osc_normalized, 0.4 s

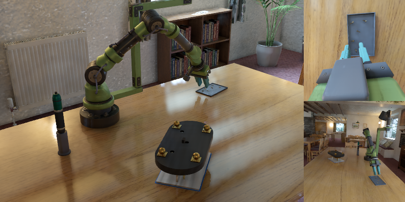R 50 560 44, -15 48 -87, 95 31 0, 30. Camera 1268 -612 718, -74 52 -42, 58 81 -2

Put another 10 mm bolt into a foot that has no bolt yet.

[-0.004, 0.008, -0.014, 0.000, 0.000, 0.000, 0.77]
